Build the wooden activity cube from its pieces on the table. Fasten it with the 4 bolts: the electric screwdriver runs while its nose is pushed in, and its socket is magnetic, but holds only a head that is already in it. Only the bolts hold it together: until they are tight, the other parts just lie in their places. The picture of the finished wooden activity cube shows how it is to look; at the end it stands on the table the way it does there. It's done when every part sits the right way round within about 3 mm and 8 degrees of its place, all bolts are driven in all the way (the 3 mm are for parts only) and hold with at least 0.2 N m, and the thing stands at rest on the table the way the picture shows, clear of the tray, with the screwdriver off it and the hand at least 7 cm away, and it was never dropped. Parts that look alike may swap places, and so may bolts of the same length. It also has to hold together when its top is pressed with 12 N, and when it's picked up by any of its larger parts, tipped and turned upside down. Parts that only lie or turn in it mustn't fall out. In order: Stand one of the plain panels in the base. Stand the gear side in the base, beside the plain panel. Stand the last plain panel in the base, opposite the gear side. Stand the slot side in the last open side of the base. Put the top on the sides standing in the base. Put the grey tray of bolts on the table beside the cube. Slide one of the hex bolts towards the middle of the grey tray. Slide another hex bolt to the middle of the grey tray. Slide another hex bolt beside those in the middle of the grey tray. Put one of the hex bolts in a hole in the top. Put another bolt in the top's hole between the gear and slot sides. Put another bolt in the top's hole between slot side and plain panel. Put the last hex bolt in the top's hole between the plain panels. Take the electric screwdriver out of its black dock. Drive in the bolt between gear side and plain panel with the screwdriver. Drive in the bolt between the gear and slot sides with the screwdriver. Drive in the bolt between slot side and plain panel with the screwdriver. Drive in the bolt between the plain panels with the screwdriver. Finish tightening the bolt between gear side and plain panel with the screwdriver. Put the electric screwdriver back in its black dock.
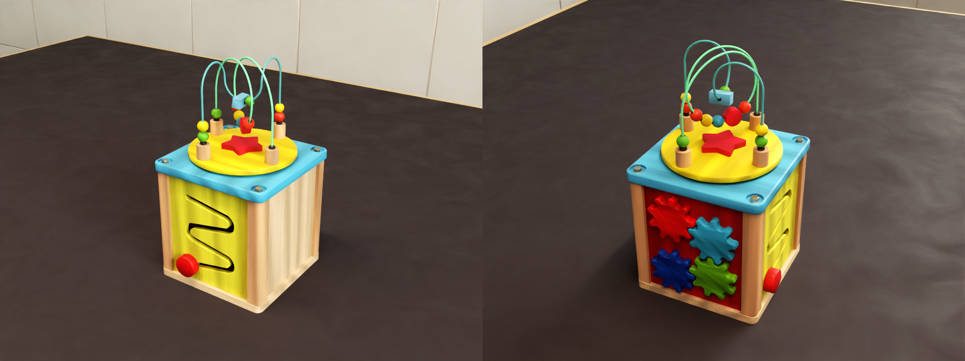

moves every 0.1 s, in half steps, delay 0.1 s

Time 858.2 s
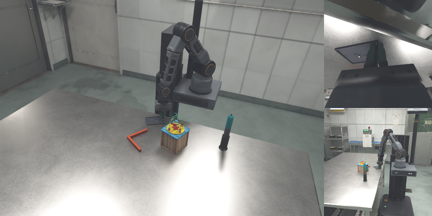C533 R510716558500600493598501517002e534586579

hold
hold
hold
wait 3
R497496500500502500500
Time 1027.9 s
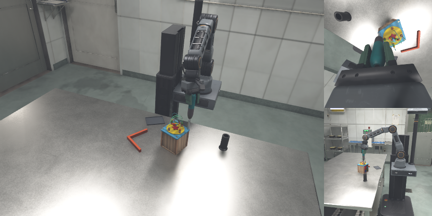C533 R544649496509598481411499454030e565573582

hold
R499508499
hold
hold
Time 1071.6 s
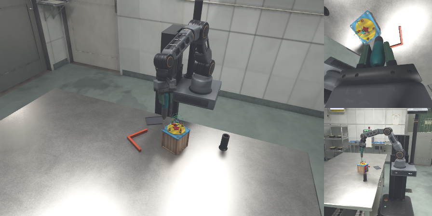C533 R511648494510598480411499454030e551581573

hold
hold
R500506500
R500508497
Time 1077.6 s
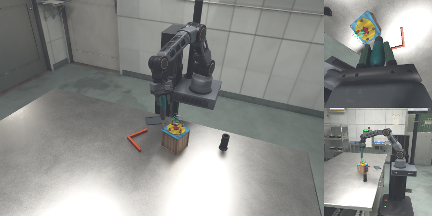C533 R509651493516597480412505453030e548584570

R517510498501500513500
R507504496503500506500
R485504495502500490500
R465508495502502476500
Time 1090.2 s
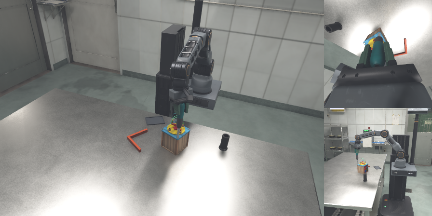C533 R529650476510598485411501454030e555587561

R500544500510500502500
hold
hold
hold
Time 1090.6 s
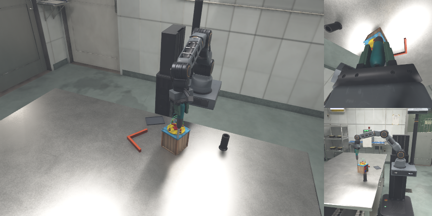C533 R529650476509599486411502454030e555588560

hold
hold
hold
hold
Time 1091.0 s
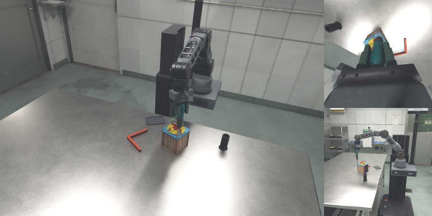C533 R529650476509599486411502454030e555588560

hold
hold
hold
hold
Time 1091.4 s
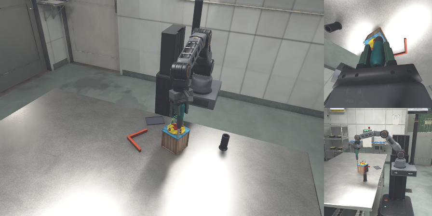C533 R529650476509599486411502454030e555588560

hold
hold
hold
hold
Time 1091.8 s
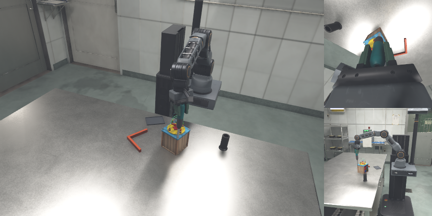C533 R529651476509599486411502454030e555588560

hold
hold
hold
hold
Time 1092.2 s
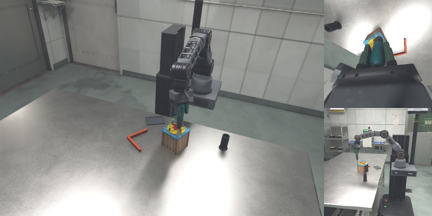C533 R529651476509599486411502454030e555588560

hold
hold
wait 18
R498530507503500500500
R498512513493500498500
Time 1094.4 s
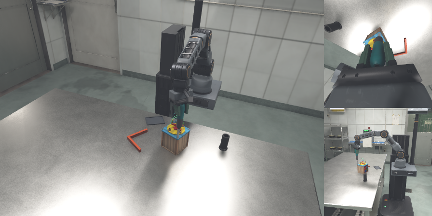C533 R529651476509598485411501454030e556588560

R503506509493500504500
R513504496503500511500
R523508481514500517500
R527512474518500522500
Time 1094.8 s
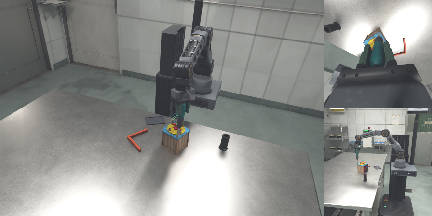C533 R532650475503599486411496454030e558587561

R530512471521500524500
R532512470521500524500
R529516472519500523500
R525516476517500520500
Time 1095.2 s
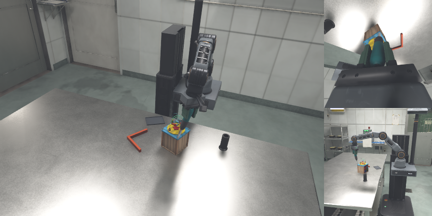C533 R539652469484599503413488453030e563595551

R517510483511498514500
R507498493
R499482501497500500500
R491464508492500494500
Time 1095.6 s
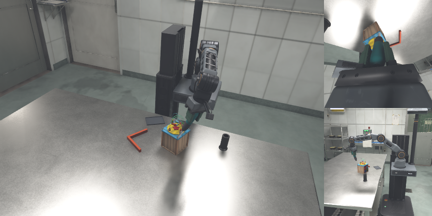C533 R540651467481598506413486452030e564598548

R495462518489500488500
R505470526486500483500
R515478533483500480500
R522476540479500476500
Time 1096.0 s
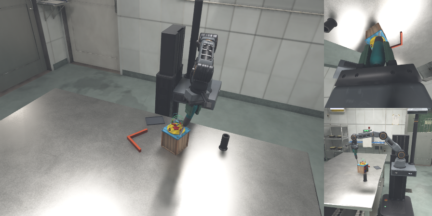C533 R541645472492600496412491453030e563589557

R522476551478500474500
R521476563481500477500
R518482571488500484500
R517488575495500491500
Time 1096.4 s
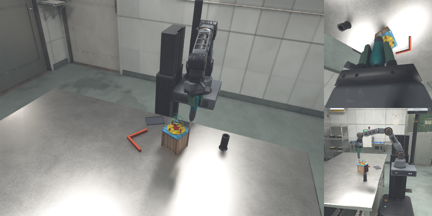C533 R546641485508598482411498454030e565577574

R513496571
R509500555
R505502534
R501500516
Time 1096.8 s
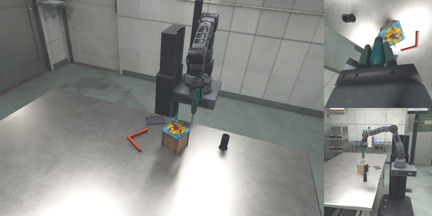C533 R548641497509598481411499454030e567572585

hold
hold
hold
R500498500499500499500
hold
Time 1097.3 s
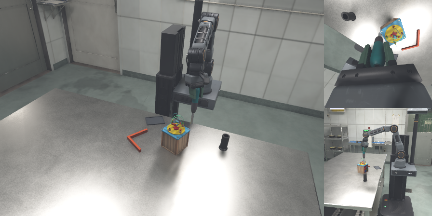C533 R548641497509598481411499454030e567572585

hold
hold
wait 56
R500500500
R494510497
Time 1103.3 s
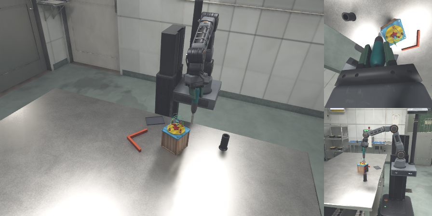C533 R548641497510598481411500454030e567572585

R490520493
R487524493
R487522496
R492516497
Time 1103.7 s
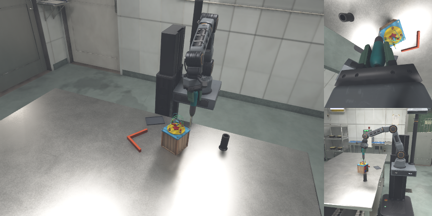C533 R545646496510598481411500454030e566573582

R496512499
R500508500
R500508503
R501508501
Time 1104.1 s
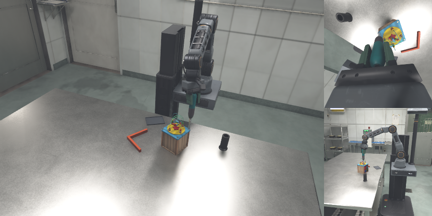C533 R545648496510598481411500454030e566574582

R500508500
R500508500
hold
hold
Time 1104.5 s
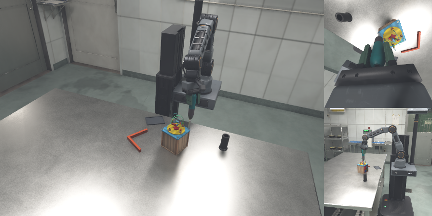C533 R545649496510598481411499454030e565574581

hold
hold
hold
hold
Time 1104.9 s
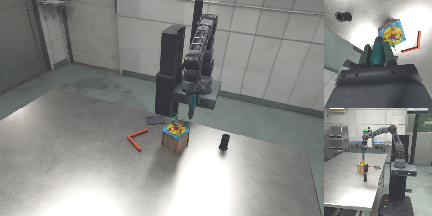C533 R545649496510598481411500454030e565574581

R500502500
R500496500
R500494497
R500496497
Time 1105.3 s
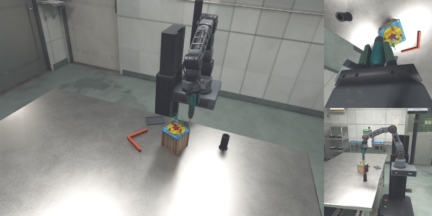C533 R545648496510598481411500454030e565574582

R501500499
R501506499
R500510500
hold
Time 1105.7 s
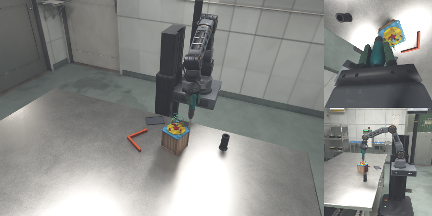C533 R545649495510598481411500454030e565574581

hold
hold
hold
hold
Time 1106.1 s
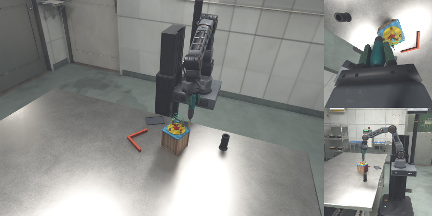C533 R545649496510598481411500454030e565574581

hold
R500504497
R499498499
R499492499
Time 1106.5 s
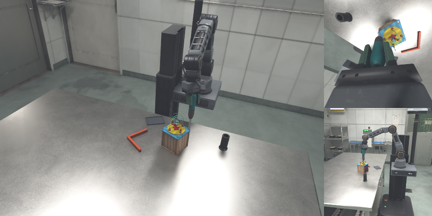C533 R545649495510598481411500454030e565574581

R500490500
hold
R503502500
R501508501
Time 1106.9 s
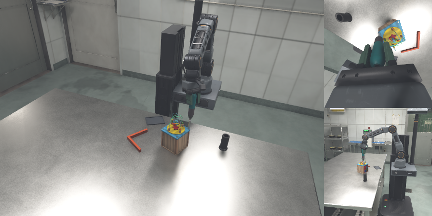C533 R545648495510598481411500454030e566574581

hold
hold
R500502500
hold
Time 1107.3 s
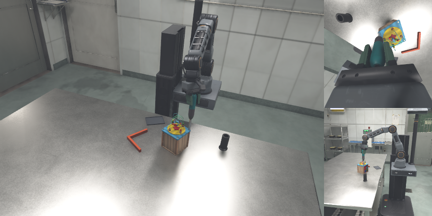C533 R545649495510597480411500454030e565574581

hold
hold
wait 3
R499506501
R499512501
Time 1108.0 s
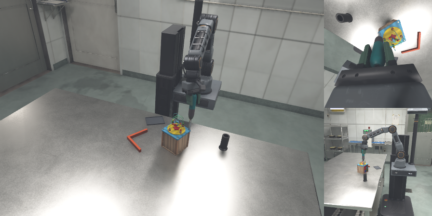C533 R545649495510597480411500454030e565574581

R501518501503500503500
R504520501501500507500
R506522500501500510500
R506528500501500510500
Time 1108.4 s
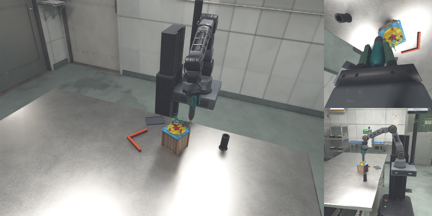C533 R546650496508598479411497454030e566573582

R504532499501500510500
R504538499503500511500
R501540499501500510500
hold
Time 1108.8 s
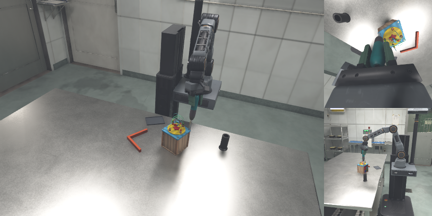C533 R548650496503598479412493454030e567573582

hold
hold
hold
hold
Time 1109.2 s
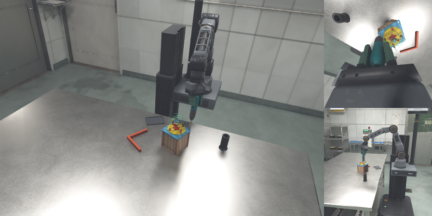C533 R548650496503598479412493454030e567573582

hold
R494538497503500506500
hold
hold
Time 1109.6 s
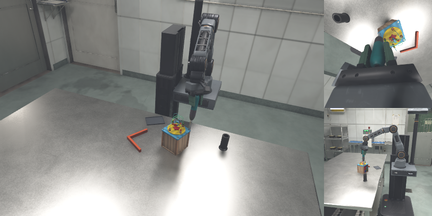C533 R548651496503598479412493454030e567573582

hold
hold
hold
hold
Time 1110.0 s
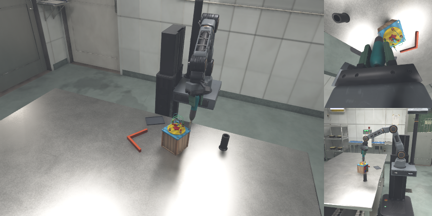C533 R548651496503598479412493454030e567573582

hold
hold
hold
hold
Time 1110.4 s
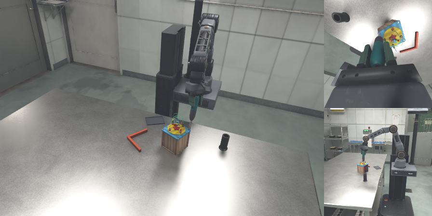C533 R548651496503598479412493453030e567573582

hold
hold
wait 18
R492530497503500500500
R483516497503500492500
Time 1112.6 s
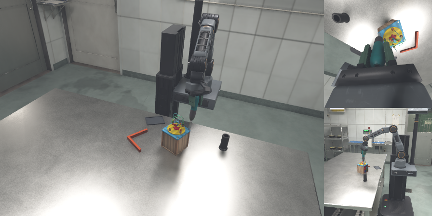C533 R547651496505598479412495454030e567573582

R483506494504500490500
R499506487510500502500
R517508481515500516500
R526512475521500522500
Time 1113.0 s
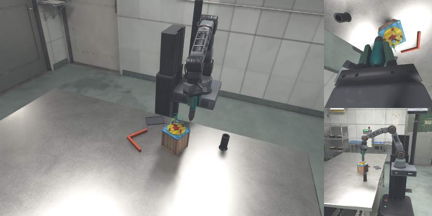C533 R547650493504599486411497454030e566575578

R529512472522500523500
R532516472522500526500
R532516475521500524500
R526516478518500522500
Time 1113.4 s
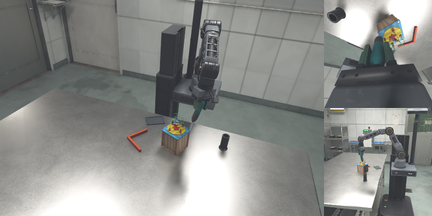C533 R554652487487599501413489453030e570580568

R517510483514500514500
R509500492
R499486501
R493468507496500496500
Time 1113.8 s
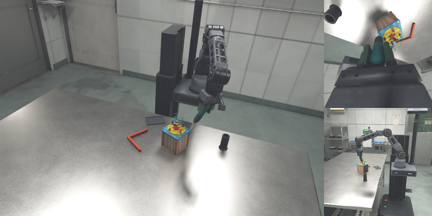C533 R556651485481598507413487452030e571583563

R498460510493496490500
R520468512490488487500
R548474512492478486500
R575472514493472484500
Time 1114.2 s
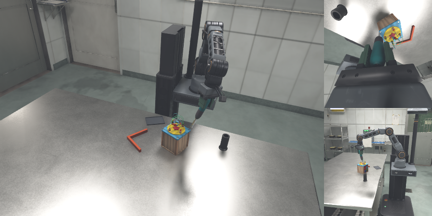C533 R560645487489599500417491445030e572578570

R592470517490468481500
R601472522489468480500
R604478525490468481500
R599492522492468480500
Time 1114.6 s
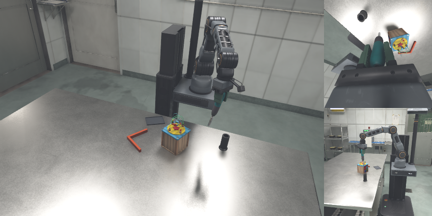C533 R581640491503600492431496428030e576574578

R586512517492470480500
R563536514493474484500
R541550511495482489500
R520550506
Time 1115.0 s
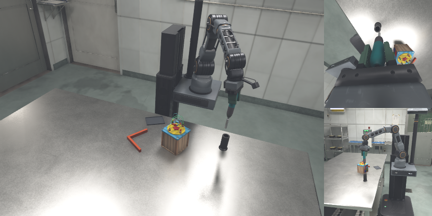C533 R595647495517598488446499416030e578573581

R507538502500498497500
R501518499
R500504500
hold
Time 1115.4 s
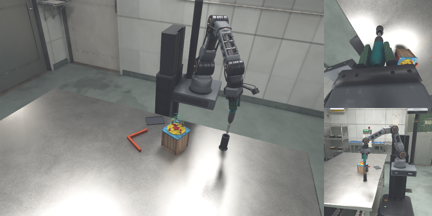C533 R596651495518598488446500416030e578574579

hold
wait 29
R500500500
R499512499
R499526499
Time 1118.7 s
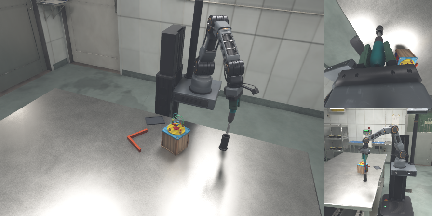C533 R596653494518598489446500416030e578574579

R499542499
R499552501
R499558501
R497558500
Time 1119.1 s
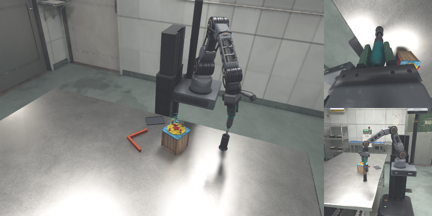C533 R596663494518598489446500416030e578576575

R499552499
R501546499
R500534500
R499522501
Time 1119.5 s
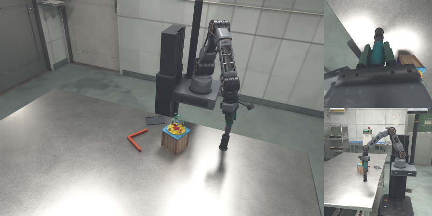C533 R595674494518598489446500416030e579578570

R497516503
R499514501
R500508500
R499502499
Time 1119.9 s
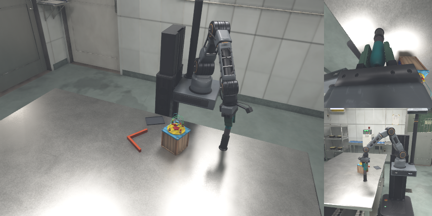C533 R595676494518598489446501416030e579579569

hold
hold
hold
R499502499499500501522
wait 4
